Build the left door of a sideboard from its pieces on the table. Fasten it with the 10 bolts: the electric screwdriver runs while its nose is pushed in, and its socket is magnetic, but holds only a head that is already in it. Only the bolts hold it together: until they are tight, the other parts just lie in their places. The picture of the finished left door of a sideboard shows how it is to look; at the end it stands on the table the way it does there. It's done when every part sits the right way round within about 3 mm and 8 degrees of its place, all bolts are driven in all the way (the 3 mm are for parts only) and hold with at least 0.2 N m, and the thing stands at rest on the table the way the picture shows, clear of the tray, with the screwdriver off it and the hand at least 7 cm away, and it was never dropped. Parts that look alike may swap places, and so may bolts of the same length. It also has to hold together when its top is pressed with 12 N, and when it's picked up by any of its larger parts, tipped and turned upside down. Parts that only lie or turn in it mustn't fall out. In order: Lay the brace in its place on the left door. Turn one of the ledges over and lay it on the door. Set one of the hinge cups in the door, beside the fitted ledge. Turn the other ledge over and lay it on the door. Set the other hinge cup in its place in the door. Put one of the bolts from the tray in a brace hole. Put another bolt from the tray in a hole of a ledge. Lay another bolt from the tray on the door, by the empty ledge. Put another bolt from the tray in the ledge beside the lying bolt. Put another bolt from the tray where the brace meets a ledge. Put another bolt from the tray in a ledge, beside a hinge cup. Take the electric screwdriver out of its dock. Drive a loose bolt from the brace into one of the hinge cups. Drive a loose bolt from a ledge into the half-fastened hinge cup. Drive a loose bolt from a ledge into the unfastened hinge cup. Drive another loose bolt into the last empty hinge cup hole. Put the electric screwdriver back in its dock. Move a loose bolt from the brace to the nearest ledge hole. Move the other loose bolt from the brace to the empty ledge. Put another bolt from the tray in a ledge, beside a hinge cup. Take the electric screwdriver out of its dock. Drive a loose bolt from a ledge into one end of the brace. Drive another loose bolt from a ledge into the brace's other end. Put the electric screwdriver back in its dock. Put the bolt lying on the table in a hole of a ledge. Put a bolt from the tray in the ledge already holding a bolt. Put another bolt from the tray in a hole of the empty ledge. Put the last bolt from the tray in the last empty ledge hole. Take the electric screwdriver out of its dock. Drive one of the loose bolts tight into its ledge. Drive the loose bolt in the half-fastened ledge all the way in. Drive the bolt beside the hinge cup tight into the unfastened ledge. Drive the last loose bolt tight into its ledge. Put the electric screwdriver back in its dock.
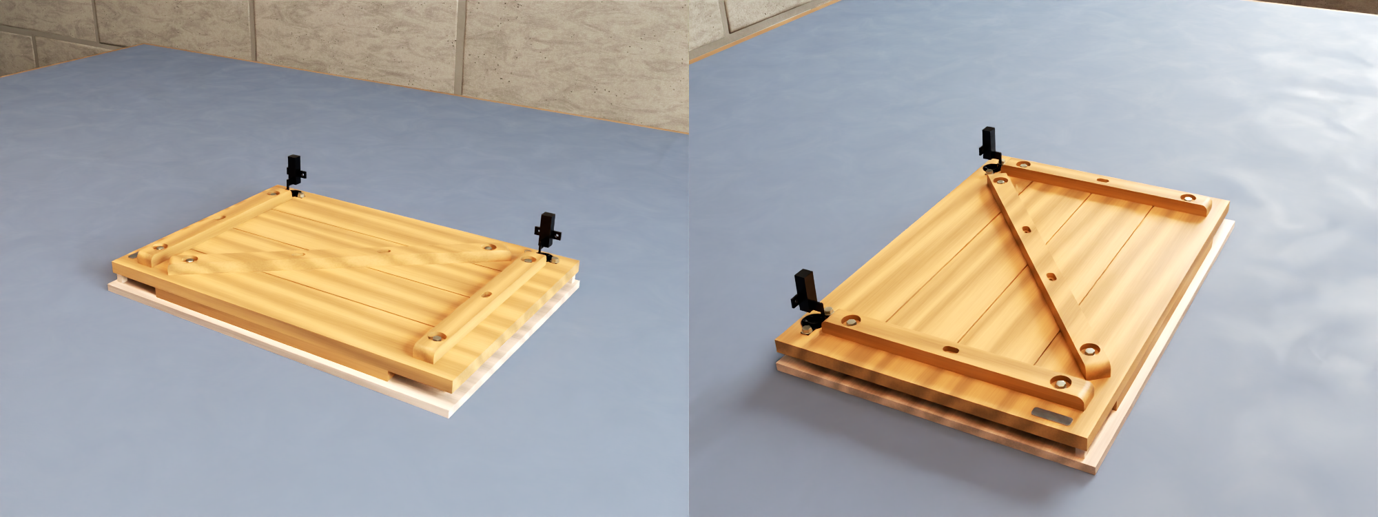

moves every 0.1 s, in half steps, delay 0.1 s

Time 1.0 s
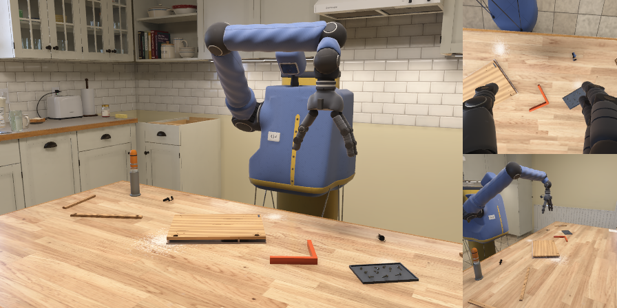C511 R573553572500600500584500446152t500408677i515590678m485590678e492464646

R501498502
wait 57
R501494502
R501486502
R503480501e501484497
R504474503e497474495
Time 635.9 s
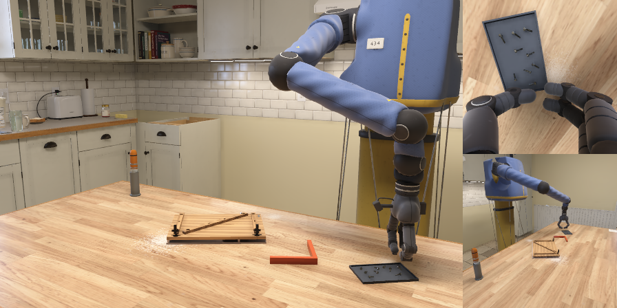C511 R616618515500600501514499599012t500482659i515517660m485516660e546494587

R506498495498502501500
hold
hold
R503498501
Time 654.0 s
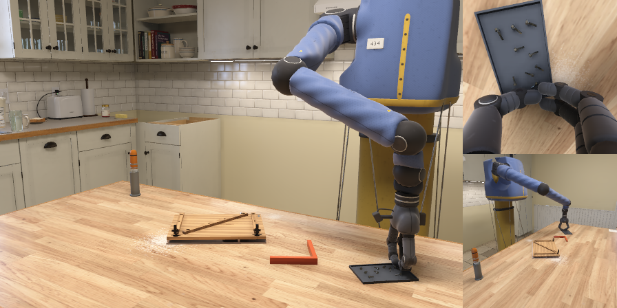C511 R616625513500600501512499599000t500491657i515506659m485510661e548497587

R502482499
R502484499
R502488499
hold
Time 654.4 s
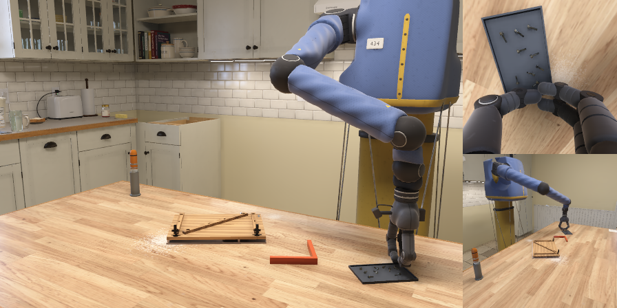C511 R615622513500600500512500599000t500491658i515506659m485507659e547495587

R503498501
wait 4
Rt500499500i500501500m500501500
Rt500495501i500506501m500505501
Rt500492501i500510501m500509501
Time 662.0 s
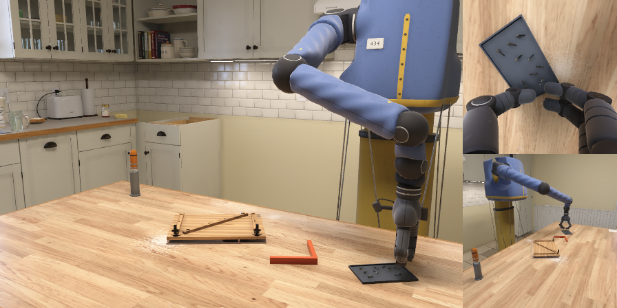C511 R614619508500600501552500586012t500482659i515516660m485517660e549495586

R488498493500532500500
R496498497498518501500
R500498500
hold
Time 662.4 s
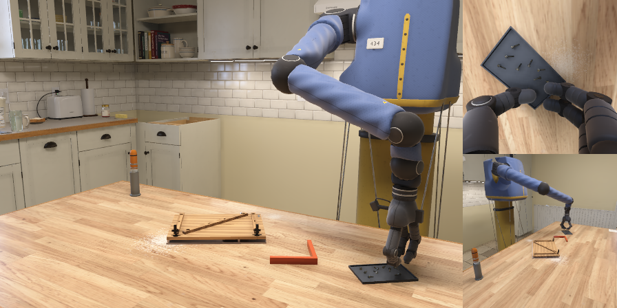C511 R611619507500600500569500573012t500482659i515516660m485517660e548496586

hold
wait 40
R499504503
R495512507
R492516511500498500500
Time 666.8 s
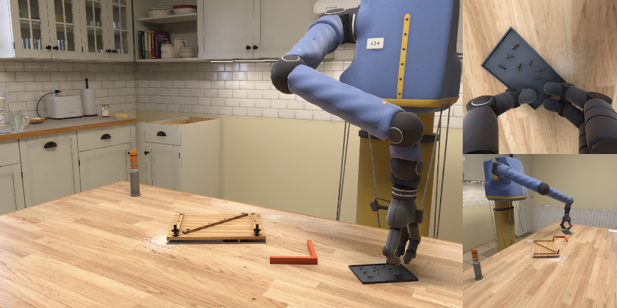C511 R611620507500600500569500573012t500482659i515516660m485517660e548496587

R491518509
R495516507
R498514505
hold
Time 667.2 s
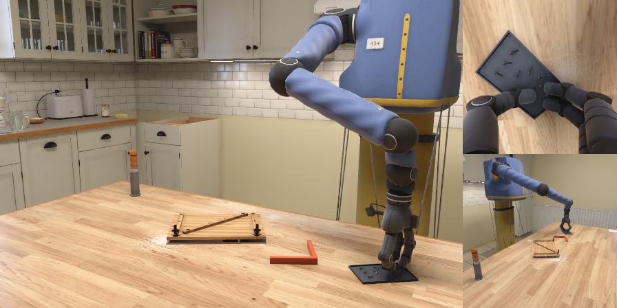C511 R609624509500600500568500573012t500482659i515516660m485517660e547498588

hold
hold
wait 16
R501500502
R501502502
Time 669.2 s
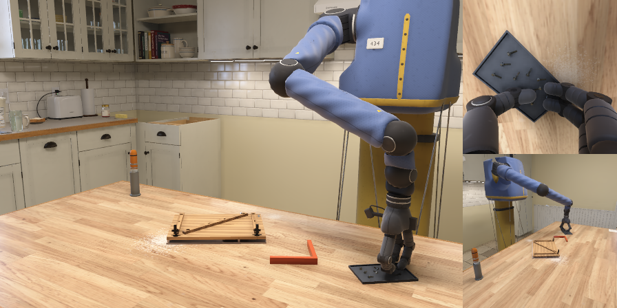C511 R608625509500600500568500573012t500482659i515516660m485517660e547499588

R502502504
R503498501
hold
hold
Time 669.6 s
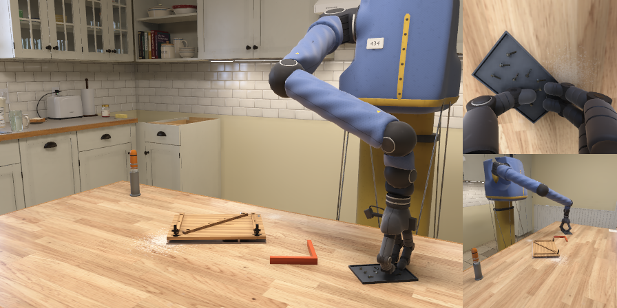C511 R608625509500600500568500573012t500482658i515516660m485517660e547499589

hold
hold
hold
hold
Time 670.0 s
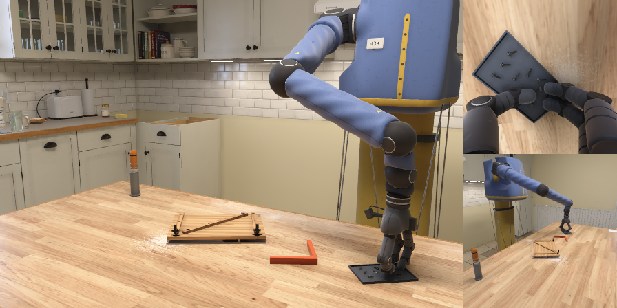C511 R608625509500600500568500573012t500482658i515516660m485517660e547499588

hold
hold
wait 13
Rt500499501
hold
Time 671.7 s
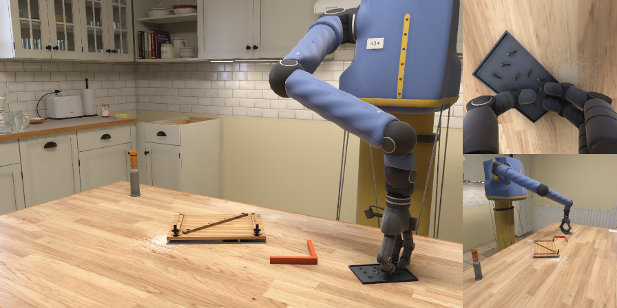C511 R608625509500600500568500573012t500482658i515516660m485517660e547499588

hold
R501496502
hold
hold
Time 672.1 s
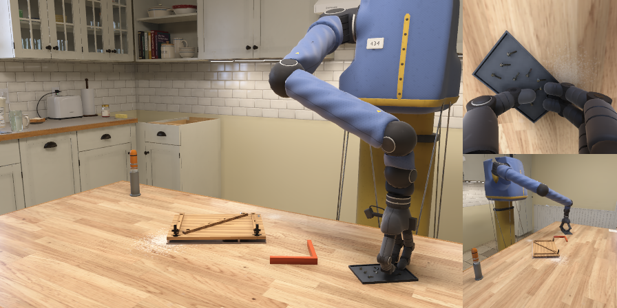C511 R608625509500600500568500573013t500481659i515516660m485517660e546499589

Rt500501499
hold
hold
R503498501
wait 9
Rt500505500i500494500m500495500
hold
Rm500495500
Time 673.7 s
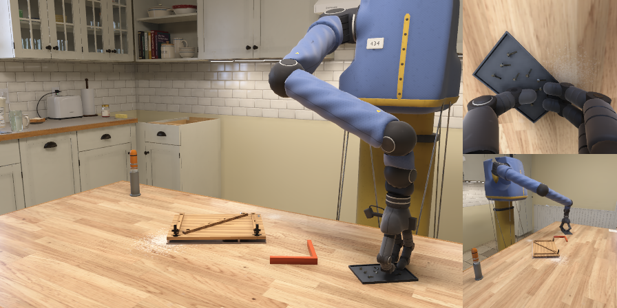C511 R608625509500600500568500573007t500484658i515514661m485515660e546499589

Rt500504500i500494499m500495500
Rm500495500
Rt500504500m500495500
Rt500499500i500499500m500500499
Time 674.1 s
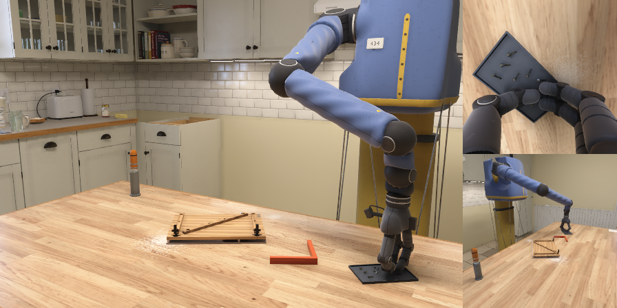C511 R608625509500600500568500573000t500489658i515508660m485509660e546499589

Rt500500499i500498499m500500499
Rt500501498i500497498m500499498
Rt500503498i500496498m500497499
Rt500503499
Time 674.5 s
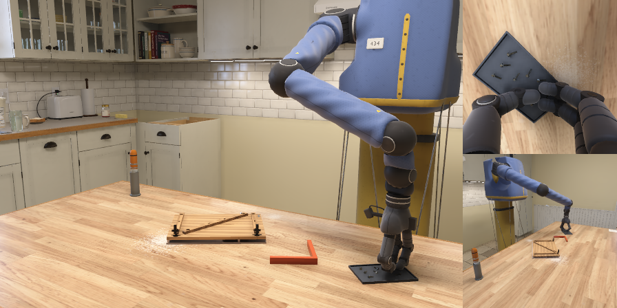C511 R608625509500600500568500573000t500489658i515507660m485508659e546499589

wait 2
Ri500497498
R503494501t500502499m500501500
R503486501i500497499
R501482502t500501500m500501501
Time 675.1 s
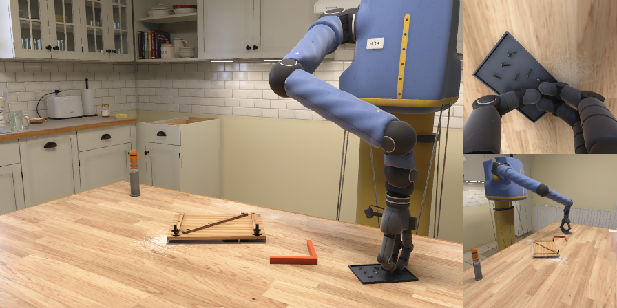C511 R608625509500600500568500573000t500489658i515508660m485506659e546499589

R503482501i500498499
R504488500
R504494500i500498499
hold
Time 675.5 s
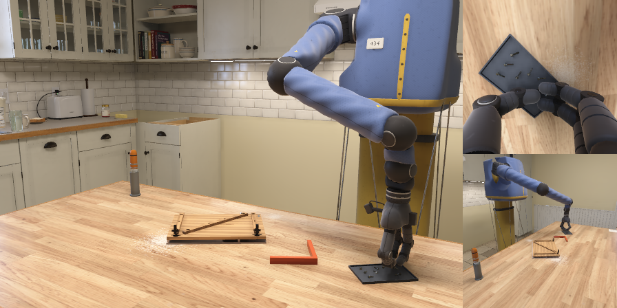C511 R608622509500600500568500573000t500489659i515507661m485507659e545497588

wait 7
R501496502
R498486505
R493476512
R479478526
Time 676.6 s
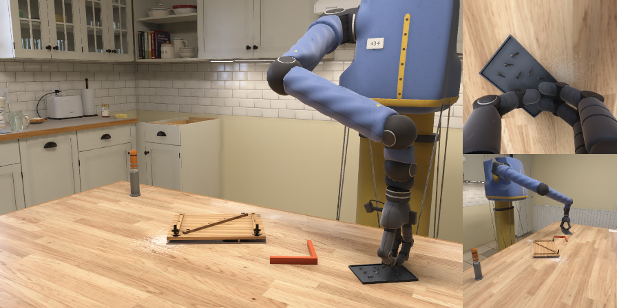C511 R608621510500600500568500573000t500489659i515507660m485507659e544497589

R465486542502498499500
R450488558502496499500e438466528
R438488570500496500500e426456536
R436488574500496500500
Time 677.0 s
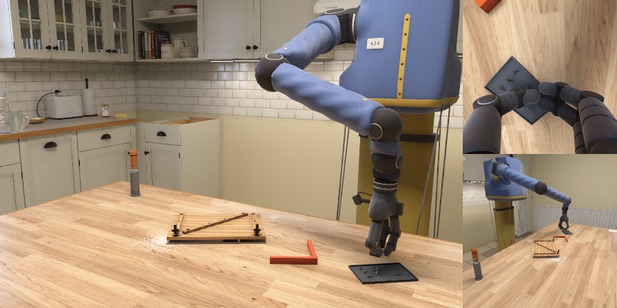C511 R600617518500600500567500574000t500489659i515507660m485507659e534492594

R436490574502496499500
R440488569502496499500
R441488571502496499500
R441488571503496501500
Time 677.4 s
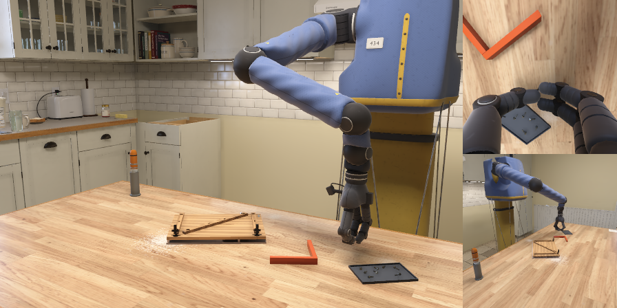C511 R586615534500600500564500576000t500489659i515507660m485507659e517488606

R440490569503496501500e440482560
R438490570502496499500
R437488571502496499500
R440490574500496500500
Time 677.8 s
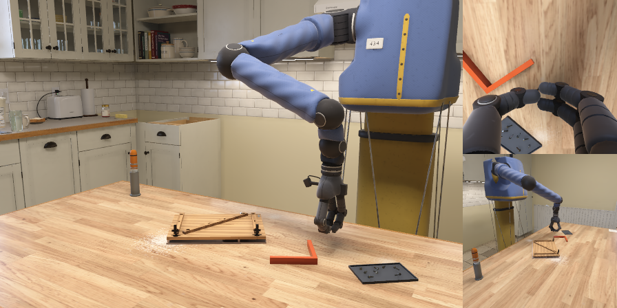C511 R572613550500600500562500578000t500489659i515507660m485507659e503484621

R441492575500496500500
R441494575503496501500e453484576
R443494575503496501500
R442494573500496500500
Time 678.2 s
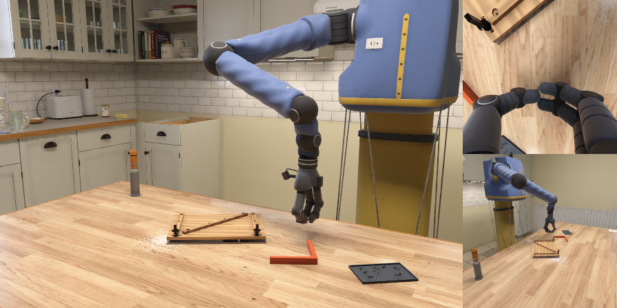C511 R560612564500600500560500580000t500489659i515507660m485507659e491481638

R439496572500496500500e456484584
R438490570
R440486569502496499500
R437484571
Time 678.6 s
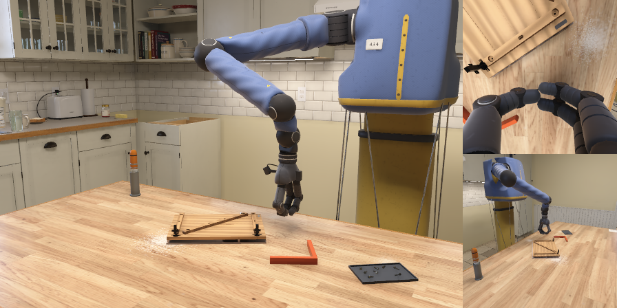C511 R544611582500600500557500582000t500489659i515507660m485507659e482477657

R439488572502496499500e475492599
R442494568501496502500
R449498560501496502500
R462502545
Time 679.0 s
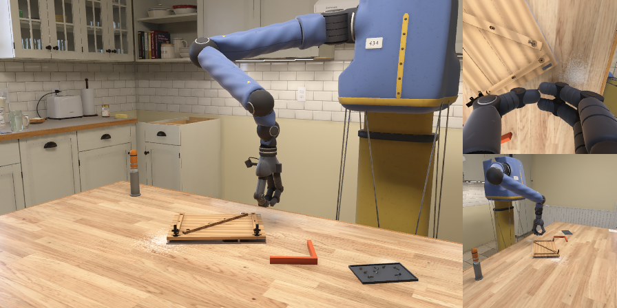C511 R532608596501600500555499584000t500489659i515507660m485507659e476474678

R472504529500498500500
R480508519
R486514516
R494520510
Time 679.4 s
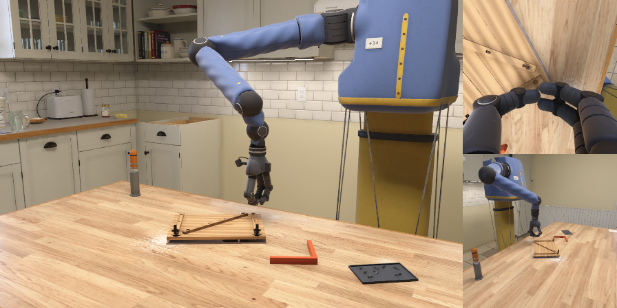C511 R523610605500600500553500585000t500489659i515507660m485507659e474474688

R499522503
R503512501
R503502501
R503498501
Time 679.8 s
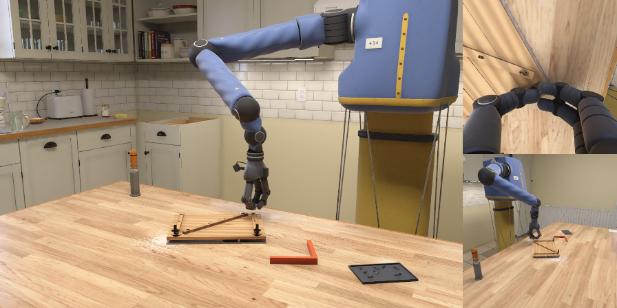C511 R522615607500600501553499585000t500489659i515507660m485507659e474476689

hold
hold
Rt500502499
hold
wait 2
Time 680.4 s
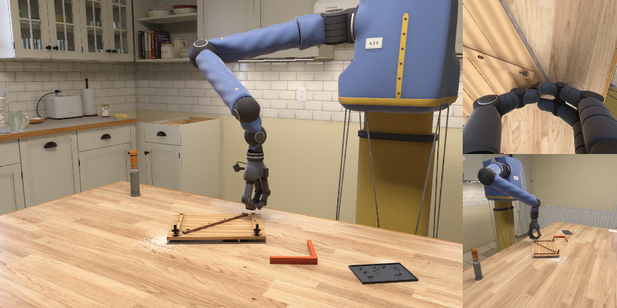C511 R522615607500600500553500585000t500489659i515507661m485507659e474476689

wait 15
R504500498
R503504496
R503506496i500499500
R504506498
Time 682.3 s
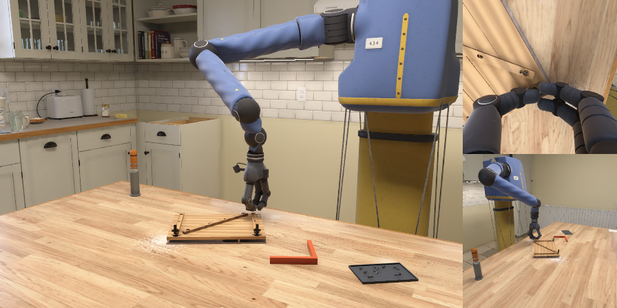C511 R522615606500600500553500585000t500489659i515507661m485507659e474476688

hold
R503500501t500501499i500498499
hold
hold
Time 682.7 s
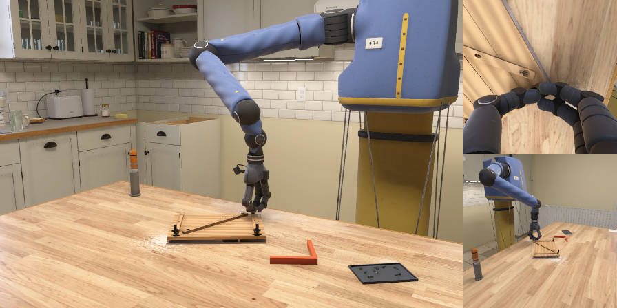C511 R522617606500600501553499585000t500490658i515508661m485507659e475477687

R502496499
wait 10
Rt500501500i500499500
Rt500499500i500501500m500501500
Rt500497500i500503500m500503500
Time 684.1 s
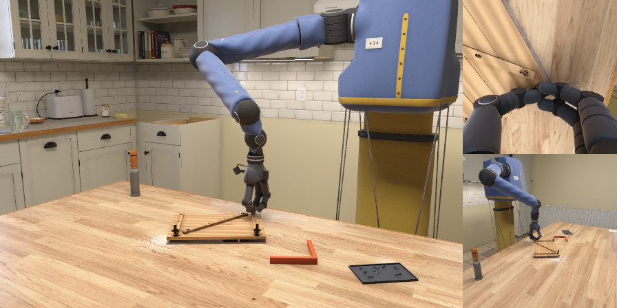C511 R522617606500600500553500585000t500490658i515508661m485507659e475477687

Rt500495500i500505500m500505500
Rt500493500i500509499m500509500
Ri500507499
hold
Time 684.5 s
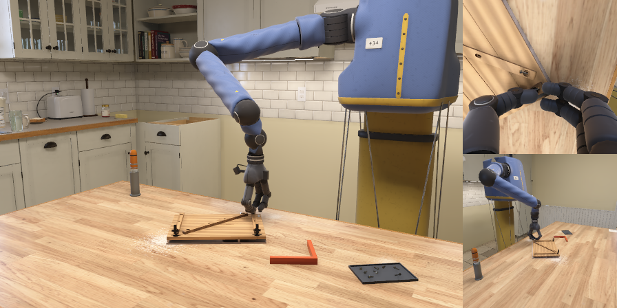C511 R522617606500600500553500585004t500485658i515512661m485511659e475477687

Rm500502501
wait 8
R503496501
R504484500
R507470496e497484499
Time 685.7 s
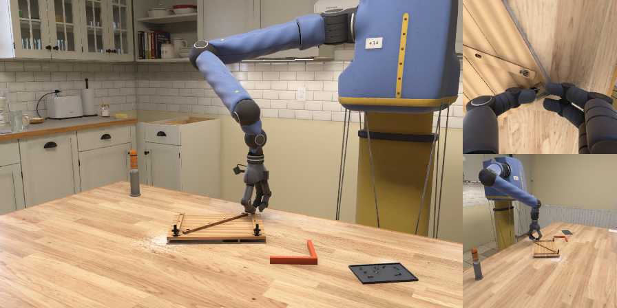C511 R522617606500600500553500585012t500482658i515517660m485517660e475477687

R514464491
R518468487
R515478490
hold
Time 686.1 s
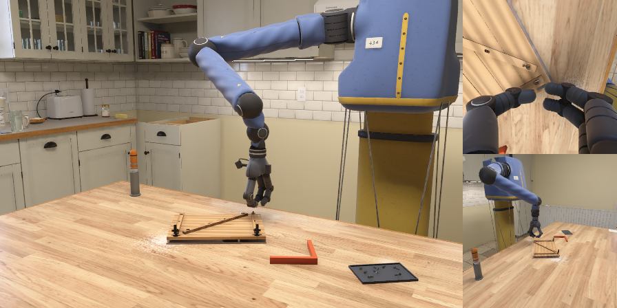C511 R524610604500600500553500585012t500482658i515517660m485517660e474474686

hold
hold
hold
hold
